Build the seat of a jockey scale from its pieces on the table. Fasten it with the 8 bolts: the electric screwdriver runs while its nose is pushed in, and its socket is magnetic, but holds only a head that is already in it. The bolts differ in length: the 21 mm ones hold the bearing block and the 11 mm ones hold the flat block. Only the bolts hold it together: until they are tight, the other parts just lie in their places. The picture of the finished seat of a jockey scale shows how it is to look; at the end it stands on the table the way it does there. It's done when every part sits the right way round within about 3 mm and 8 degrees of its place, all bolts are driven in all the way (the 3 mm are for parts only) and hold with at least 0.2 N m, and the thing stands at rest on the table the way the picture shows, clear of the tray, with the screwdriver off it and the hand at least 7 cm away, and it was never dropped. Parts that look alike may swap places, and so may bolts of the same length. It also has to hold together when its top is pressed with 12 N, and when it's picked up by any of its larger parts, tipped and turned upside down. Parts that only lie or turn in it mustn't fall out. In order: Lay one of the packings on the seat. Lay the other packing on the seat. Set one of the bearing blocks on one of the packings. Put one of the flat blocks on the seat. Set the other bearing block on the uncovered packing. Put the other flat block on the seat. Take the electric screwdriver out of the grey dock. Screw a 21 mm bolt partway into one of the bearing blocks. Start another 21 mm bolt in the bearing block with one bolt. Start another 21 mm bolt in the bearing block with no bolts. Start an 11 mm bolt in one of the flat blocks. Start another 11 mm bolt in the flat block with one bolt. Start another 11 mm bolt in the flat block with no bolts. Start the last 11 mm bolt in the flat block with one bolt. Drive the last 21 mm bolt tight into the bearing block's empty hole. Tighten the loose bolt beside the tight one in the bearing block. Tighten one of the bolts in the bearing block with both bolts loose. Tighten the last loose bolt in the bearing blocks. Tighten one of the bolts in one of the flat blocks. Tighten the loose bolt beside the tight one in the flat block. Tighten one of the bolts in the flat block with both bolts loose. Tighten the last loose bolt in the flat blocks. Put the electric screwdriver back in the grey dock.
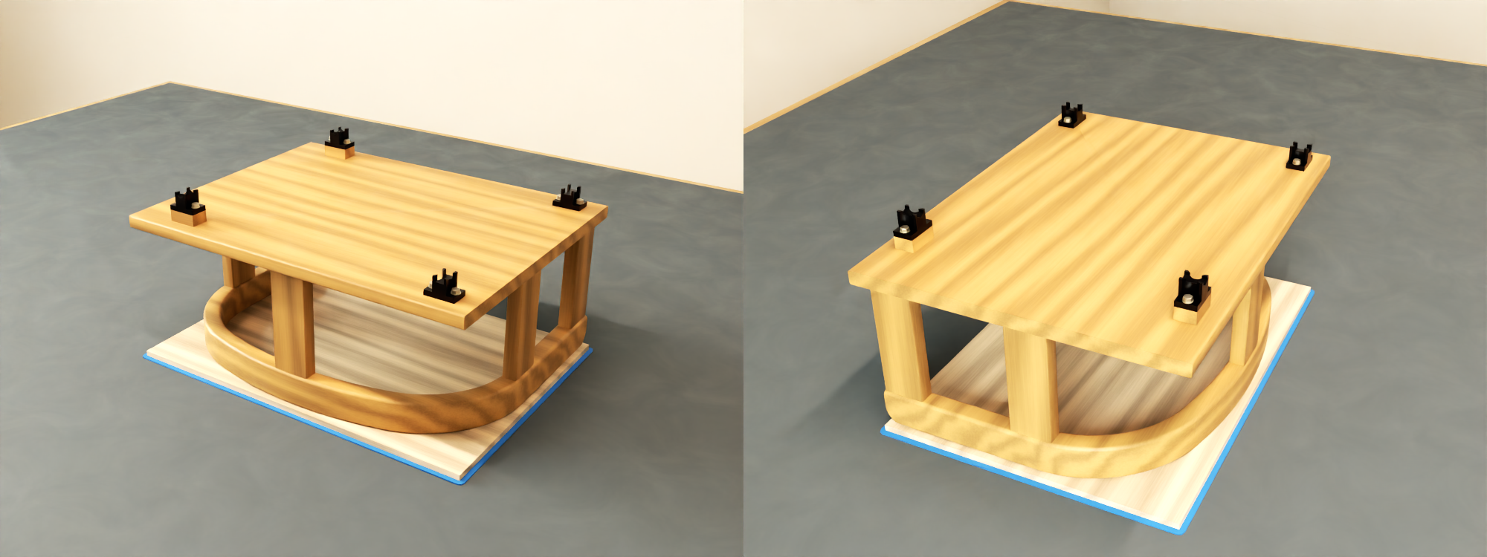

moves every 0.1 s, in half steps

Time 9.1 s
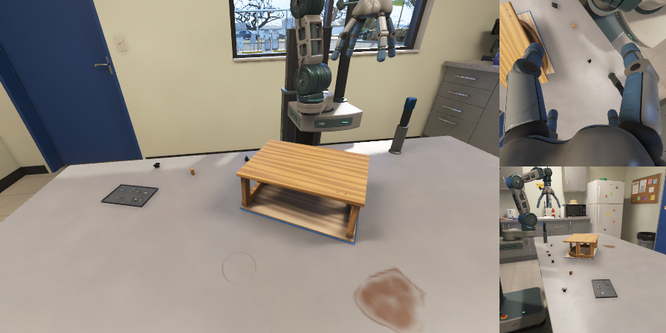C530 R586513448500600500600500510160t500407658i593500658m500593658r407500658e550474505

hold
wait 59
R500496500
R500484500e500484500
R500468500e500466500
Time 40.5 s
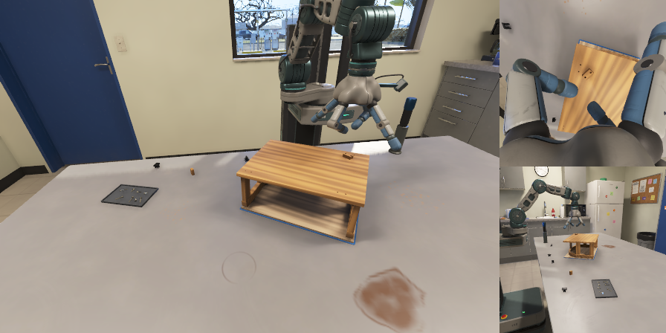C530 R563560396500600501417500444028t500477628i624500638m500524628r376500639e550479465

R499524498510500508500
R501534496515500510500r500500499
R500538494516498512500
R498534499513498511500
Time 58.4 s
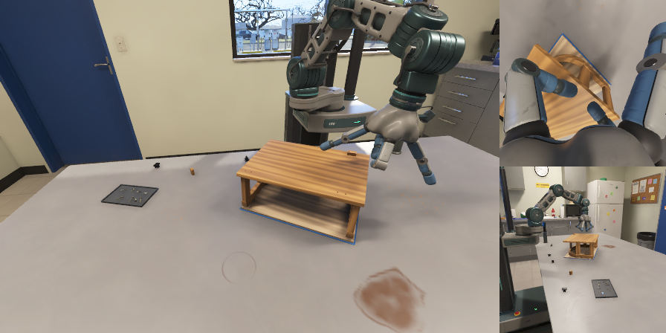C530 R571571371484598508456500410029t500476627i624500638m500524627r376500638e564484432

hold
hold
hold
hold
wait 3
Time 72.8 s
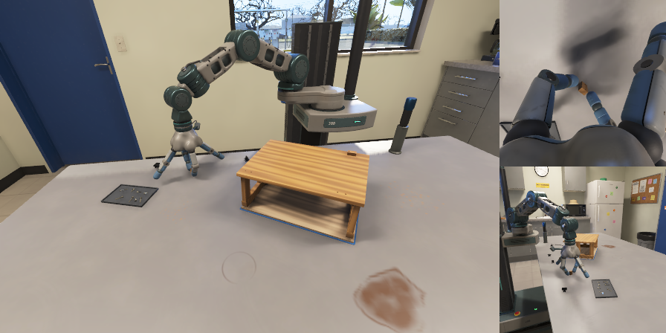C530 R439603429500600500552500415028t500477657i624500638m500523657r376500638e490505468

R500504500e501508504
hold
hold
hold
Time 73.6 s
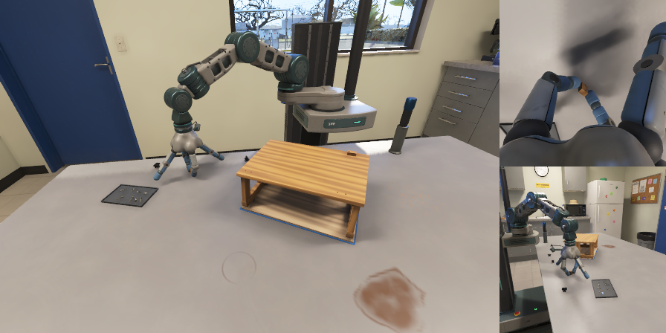C530 R439604429500600500552500415018t500482657i624500638m500519657r376500638e490506468

Rt500505500m500495500
Rt500505500m500495500
Rm500495500
Rt500502498i499500501m500496497r501500500
Rt500503498i497500503m500495497r503500503
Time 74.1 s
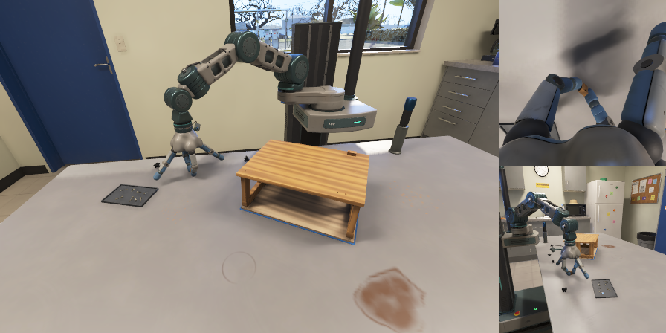C530 R439604429500600500552500415011t500485658i624500638m500516658r376500639e490506468

Ri495500504r505500504
Ri495500504m500496498r507500506
Ri496500503r507500505
Ri494500505r507500505
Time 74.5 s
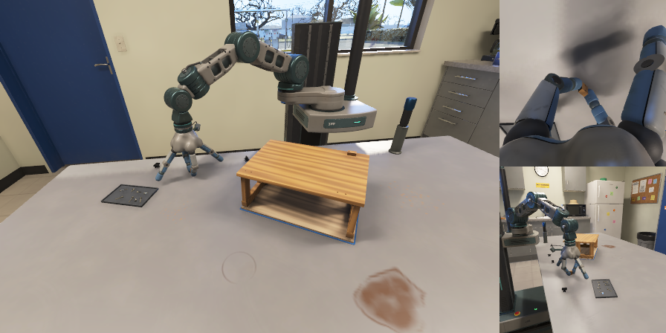C530 R439604429500600500552500415011t500485657i619500643m500516657r383500644e490506468

Ri494500505r505500504
Ri494500504
Ri498500501r502500502
hold
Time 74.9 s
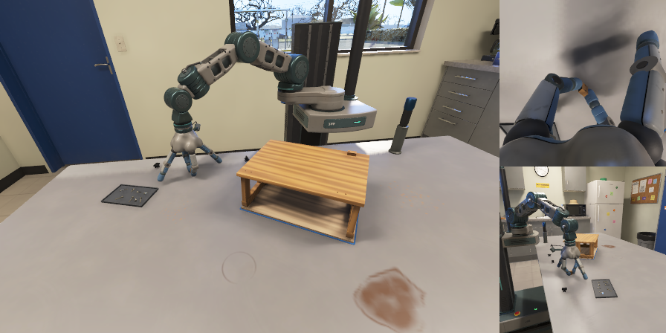C530 R439604429500600500552500415011t500485657i612500647m500516657r388500648e490506468

Ri499500501
Rr499500499
R500496500
R501492502
R504478501r501500500
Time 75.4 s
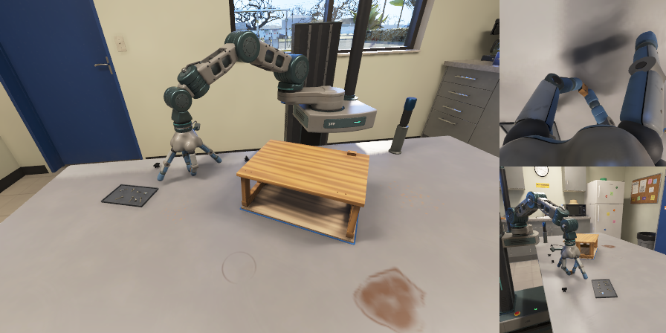C530 R439603429500600500552500415011t500485657i612500648m500516657r387500647e490505468

R510456499499500502500i501500499
R524436496497500503500
R537422492495500505500i500500499
R549416489496500507500i499500500
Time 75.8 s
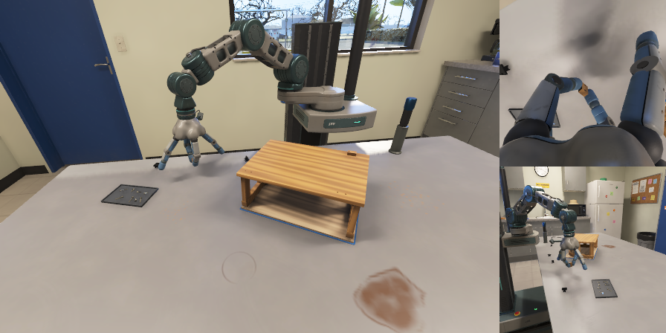C530 R443591428497600498552500415011t500485657i612500648m500516657r389500648e496495472

R553414488496500507500
R552414486494498508500e554446531
R550412486494498508500
R550412486494500508500
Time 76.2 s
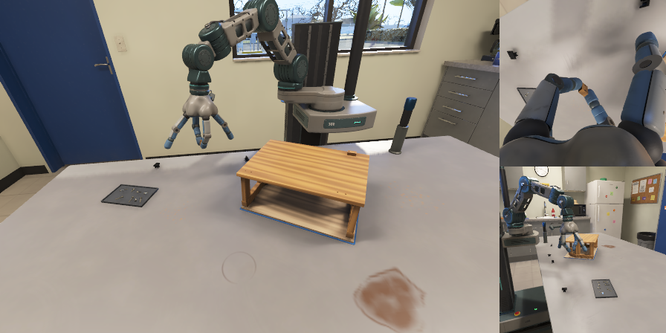C530 R454572425490599493553500415011t500485657i611500648m500516657r389500648e508482478

R554412483496500507500
R556416485496500507500
R560422486494498510500t500502499
R568438484492498510500
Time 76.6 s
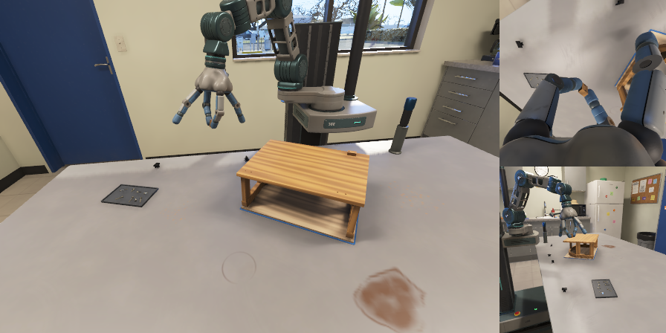C530 R466553422482598488553500415011t500485657i611500648m500516657r389500648e520472485

R582466480491500513500
R593488475490500515500
R596496474490498517500
R599500475490498517500
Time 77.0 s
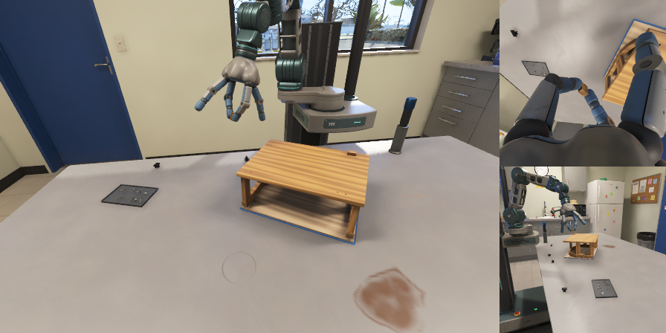C530 R485548416471594481554499416011t500485657i611500648m500516657r389500648e532467491

R599504475490498517500
R601504477490498517500
R604504478490498517500
R603504476488500518500e534504489
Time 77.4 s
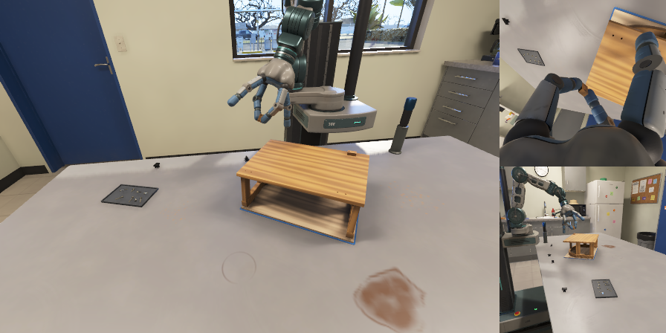C530 R507549411459587473555500416011t500485657i611500648m500516657r389500648e539465493

R603502474488500518500
R603500476490498517500
R604502470490498517500
R604502472490500517500
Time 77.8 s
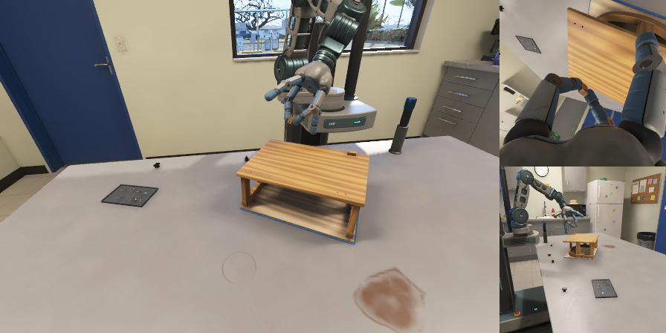C530 R528549405448578465555499417011t500485657i611500648m500515657r389500648e548466485

R603502476488500518500e561510434
R595514474490498517500
R579534477492498515500
R562556483492500510500e571526441
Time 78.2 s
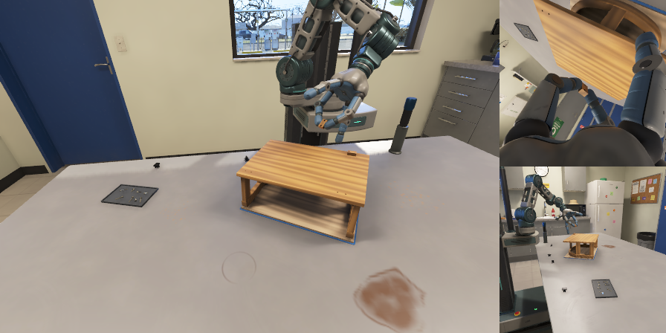C530 R548552399439568459556500417011t500485657i611500648m500515657r389500648e562470472

R544574488494500508500
R529576492
R513560501501498502500
R504540501
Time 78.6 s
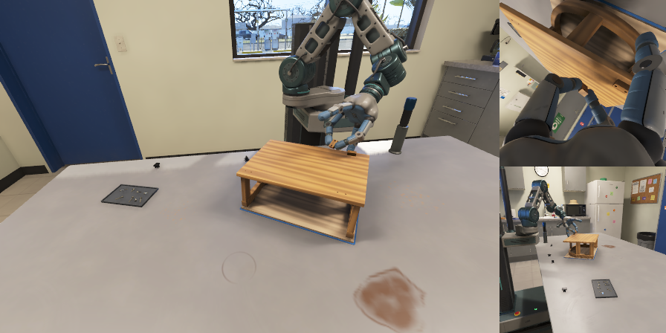C530 R555566397436564457556500417011t500485657i611500648m500515657r389500648e574476463

R502526501500500500500
R501512502
R501506502
Rt500501499m500498499
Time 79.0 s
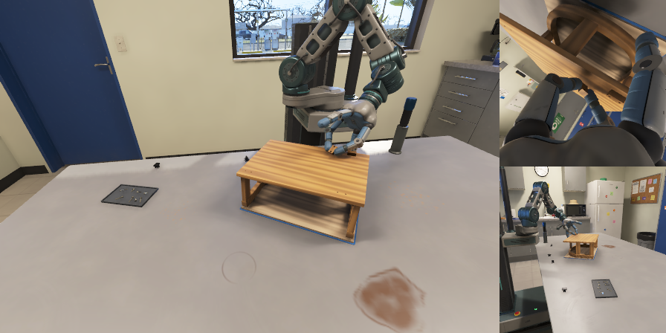C530 R556570398436564457556500417011t500485657i611500648m500515657r389500648e576478462

Rt500501500m500499500
Rt500498500m500502500
Rt500496500m500504500
Rt500492500i503500498m500508500r497500498
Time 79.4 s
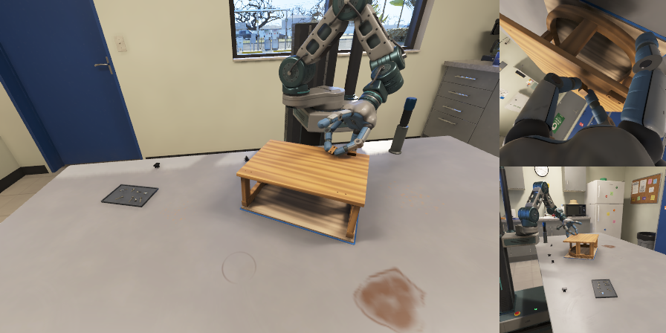C530 R556570398436564457556500417015t500483657i611500648m500517658r389500648e576478462

Rt500493500i508500495r492500495
Ri508500494r492500494
Ri509500493m500502500r491500493
Ri506500495
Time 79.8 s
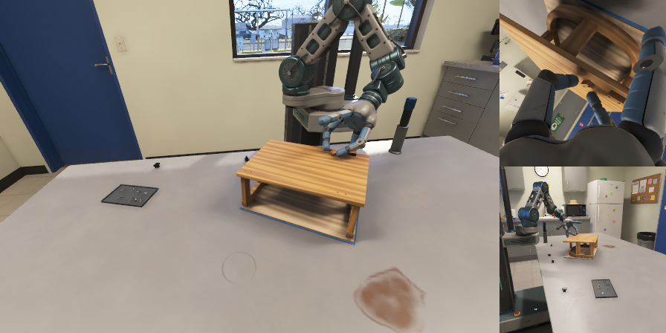C530 R556570398437564457556500417028t500477657i619500643m500524658r380500642e576478462

Ri505500496r496500496
hold
hold
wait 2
R501498502
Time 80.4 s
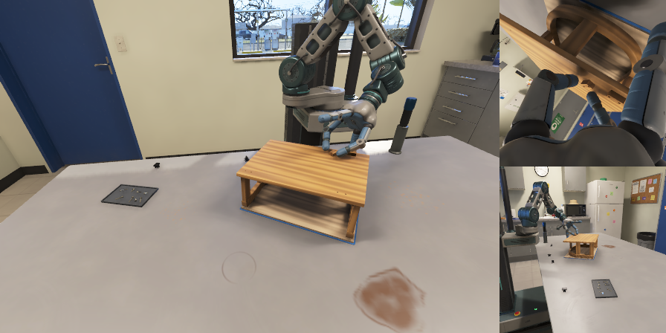C530 R556570398437564457556500417028t500476657i624500638m500524658r376500639e576478462

R502494501
R505484503
R508474506503500497500
R505474505509500487500
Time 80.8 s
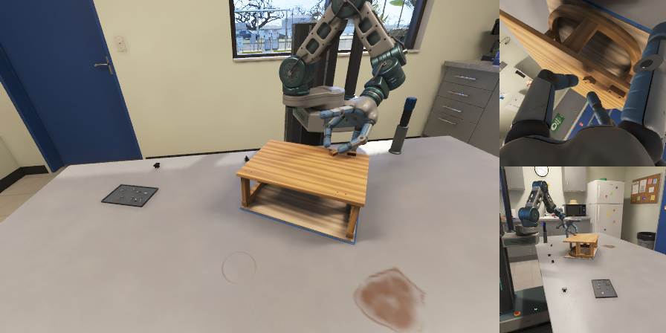C530 R557567398437565458556500417028t500476657i624500638m500524658r376500639e574476463

R499478498516500477500
R492484494521500469500
R490486492522500465500
R488486495524500465500
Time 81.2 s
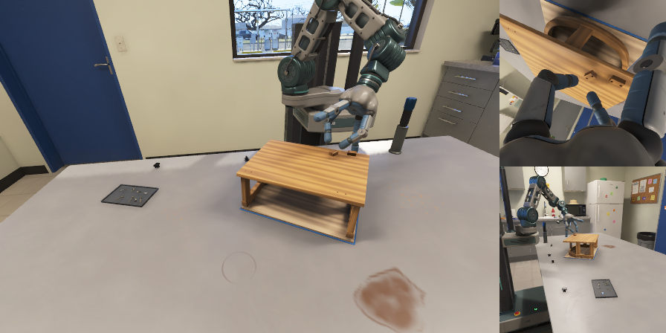C530 R556564398453582468556500417028t500476657i624500638m500524658r376500639e561470467

R490486492525500464500
R489486491525500464500
R491486490525500462500
R489486491523500463500
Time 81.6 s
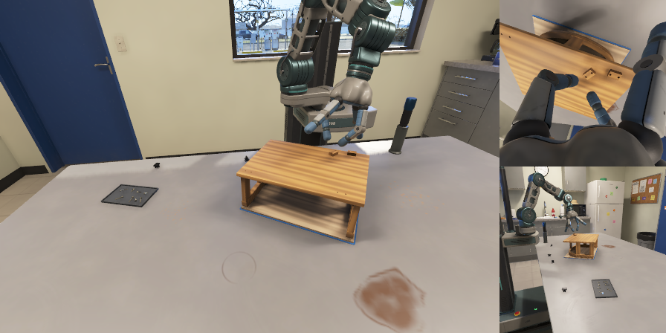C530 R555561397477596485556500417028t500476657i624500639m500524658r376500638e551468468

R487488491524500465500
R488492493521500469500
R493496496513500480500
R496498499507500488500
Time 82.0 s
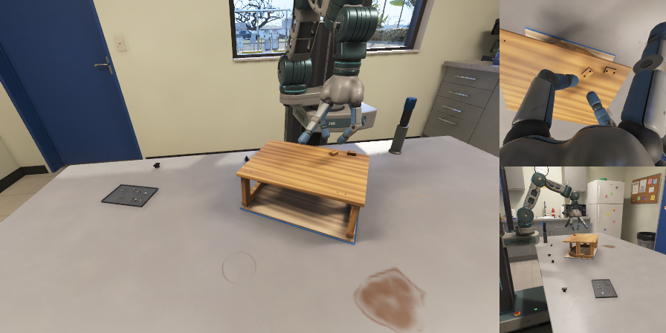C530 R553559396498600498556500417028t500476657i624500639m500524658r376500638e545470464

hold
hold
hold
hold
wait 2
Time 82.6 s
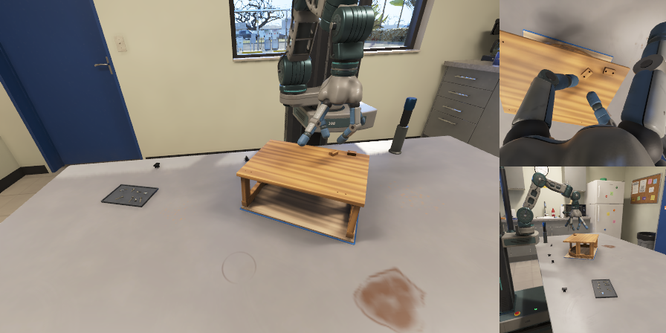C530 R553559396500600500556500417028t500476657i624500639m500524658r376500638e544470464

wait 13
Rt500497501m500502501
Rt500482505m500518505
Rt500461506m500543506
Rt500446502m500560501
Rt500449496m500555495
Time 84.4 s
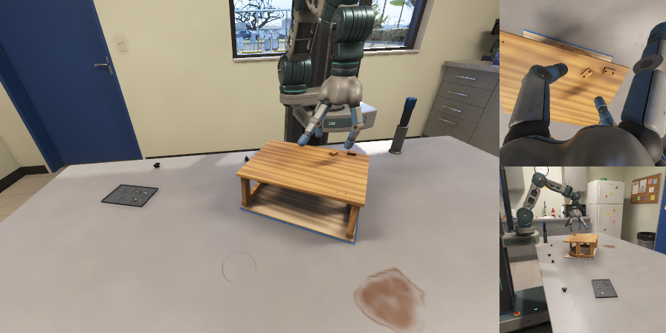C530 R553559396500600500556500417098t500441664i624500639m500558664r376500638e544470464

Rt500465493
Rt500483495
hold
hold
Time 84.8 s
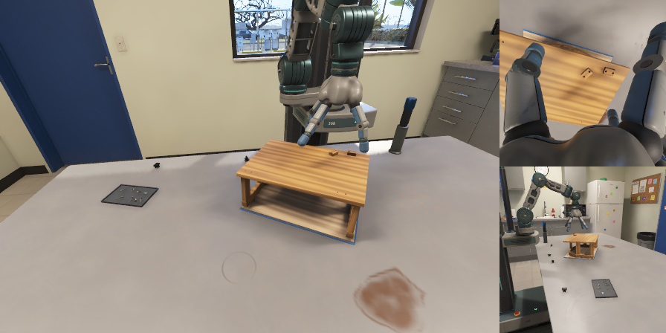C530 R553559396500600500556500417160t500407657i624500639m500593657r376500638e544470464

hold
Rt500510500m500490500
Rt500512500m500488500
Rt500512500m500488500
Rt500511500m500489500
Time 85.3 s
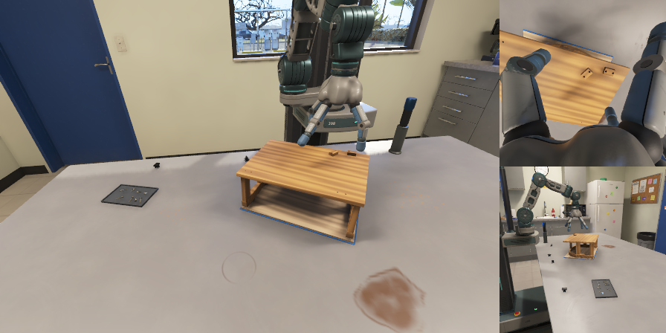C530 R553559396500600500556500417143t500419658i624500639m500581658r376500638e544470464

Rt500512500m500489500
Rt500511500m500489500
Rt500511500m500489500
Rt500511500m500489500
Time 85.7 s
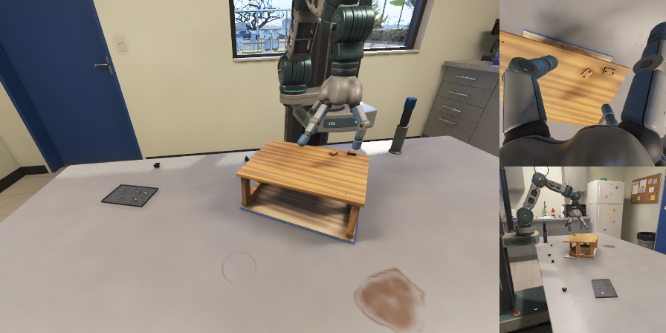C530 R553559396500600500556500417117t500433658i624500639m500569658r376500638e544470464

Rt500511500m500489500
Rt500511500m500489500
Rt500512500m500489500
Rt500512500m500488500
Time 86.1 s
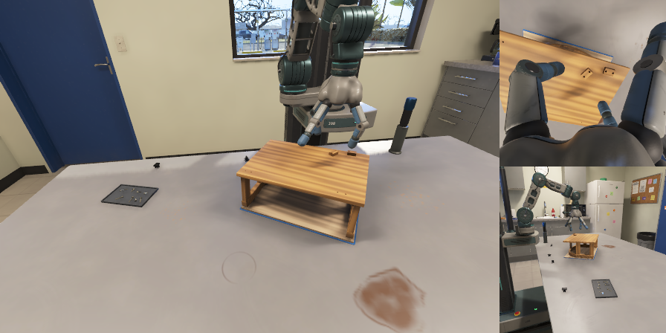C530 R553559396500600500556500417090t500447658i624500639m500556658r376500638e544470464

Rt500512493m500488500
Rt500512482m500488492
Rt500512474m500487482
Rt500512477m500488474
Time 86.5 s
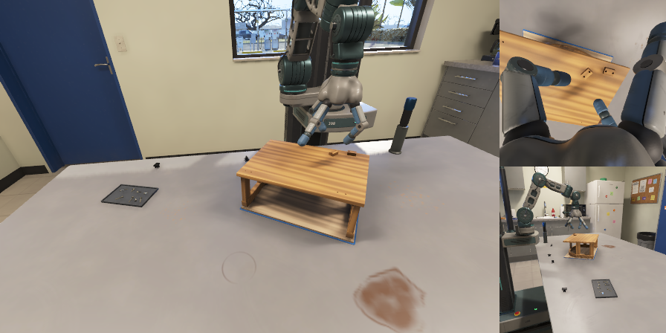C530 R553559396500600500556500417058t500463637i624500639m500541648r376500638e544470464

Rt500511486m500488476
Rt500511494m500489484
Rt500506498m500489492
Rt500501499m500500499
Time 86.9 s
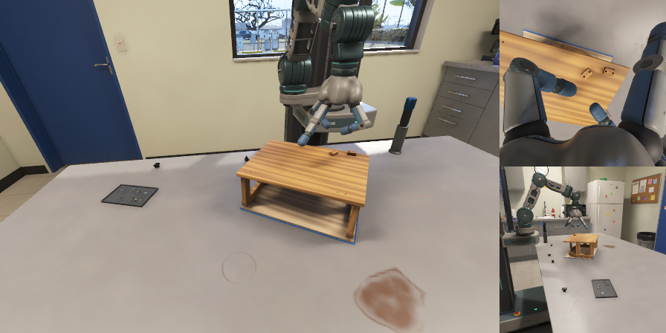C530 R553559396500600500556500417034t500475628i624500639m500528628r376500638e544470464

Rt500506497i498500501m500495495r502500501
Rt500508495i495500504m500492492r505500504
Rt500510494i493500506m500488490r507500506
Rt500505496i493500505m500492494r507500505
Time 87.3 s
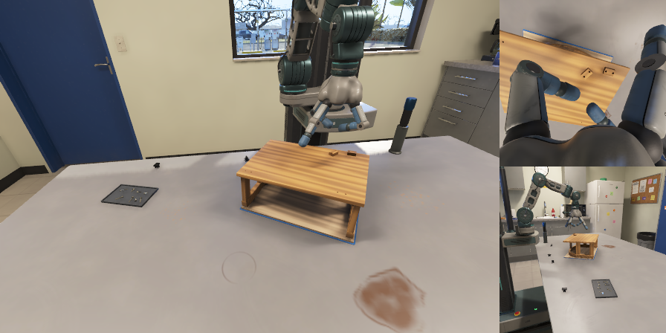C530 R553559396500600500556500417018t500482624i619500643m500520621r381500643e544470464

Rt500495503i504500496m500502505r496500496
Rm500505507
Ri506500495m500505507r494500495
hold
hold
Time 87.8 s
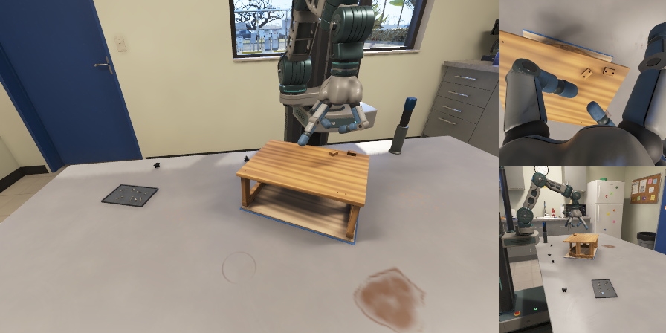C530 R553559396500600500556500417028t500476627i623500639m500523627r377500639e544470464

Ri501500499r499500499
hold
R500502500499500502500
R500512500497502505500
R500526500492502510500
R500536500490500515500
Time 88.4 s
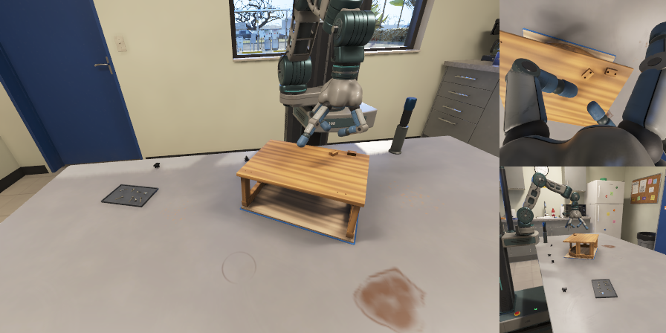C530 R553562396496600497555500417028t500476627i624500638m500523627r376500638e545470464

R500538500488500518500
R500532500490500515500r500500501e517508502
R500518500494500510500
R500506500
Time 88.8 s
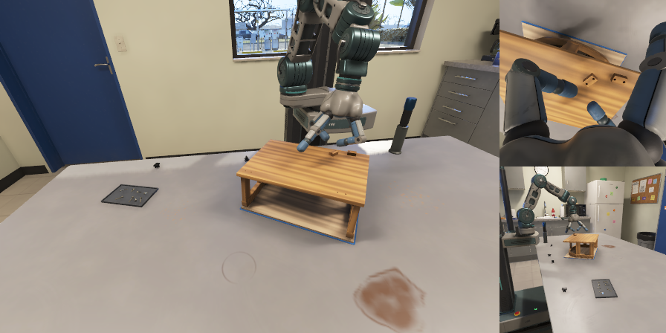C530 R552569396486599491555500417028t500476627i624500638m500523627r376500638e548471464

hold
hold
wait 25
R502502501
R505506503
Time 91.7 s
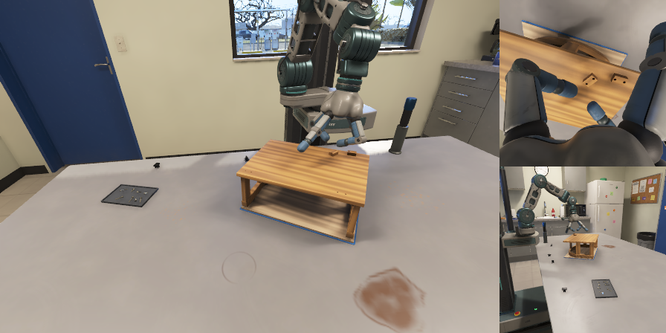C530 R553569396486599491555500417028t500476627i624500638m500523627r376500638e549471464

R510514508
R513520511498498501500
R511524509
R507526504
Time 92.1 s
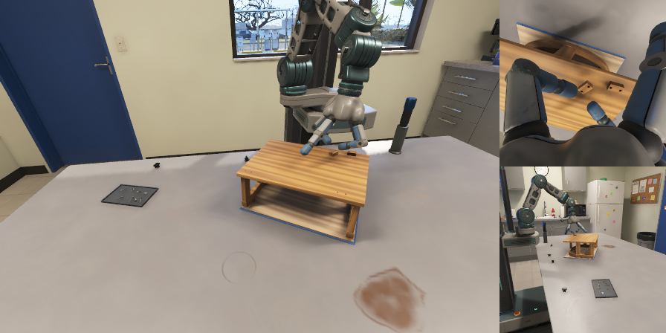C530 R555573397485598490556500417028t500476627i624500638m500523627r376500638e550472464

R504524501
R502518501
R500512500
R500506500
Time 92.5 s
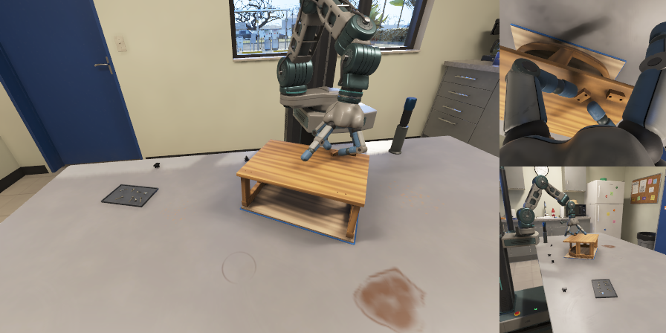C530 R555577397485598490556500417028t500476627i624500638m500523627r376500638e550473462

hold
Rt500503500m500496500
Rt500505500m500495500
Rm500495500
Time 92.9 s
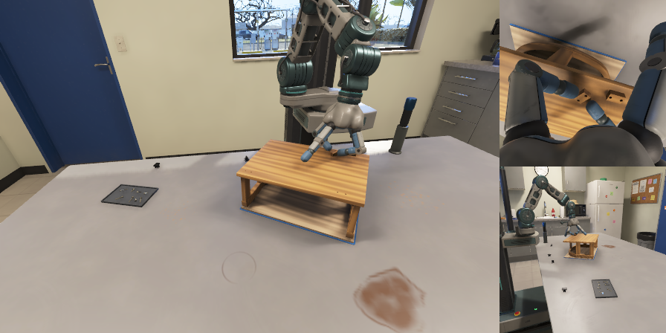C530 R555577397485598490556500417021t500480627i624500638m500520627r376500638e550473462

Rt500505500m500495500
Rt500505500m500495500
Rt500505500m500495500
Rt500505500m500495500
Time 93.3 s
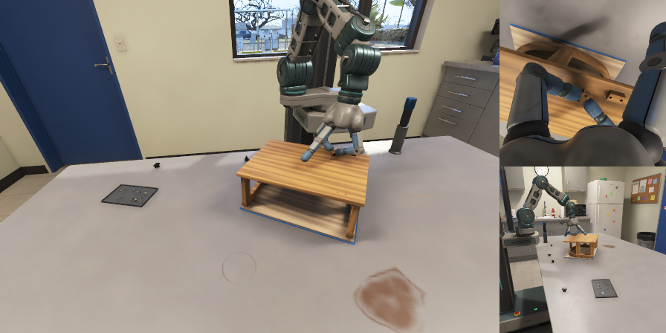C530 R555577397485598490556500417010t500485627i624500638m500515628r376500638e550473462

Rt500505500m500495500
Rt500500499m500499499
R500502500t500500499i499500502m500499498r502500502
Ri498500503r503500503
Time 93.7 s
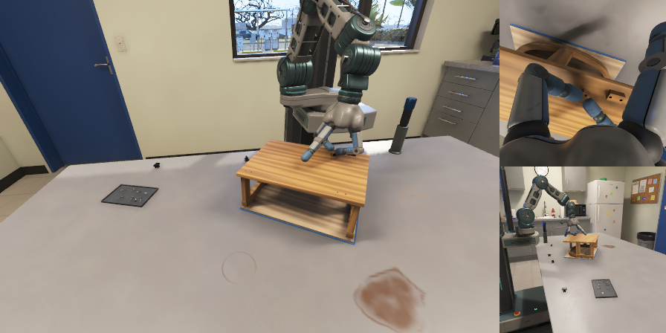C530 R555577397485598490556500417008t500487627i624500638m500513627r377500639e550473462

Rt500501500i496500503m500498499r504500504
Ri494500505
Rr503500502
Ri495500504
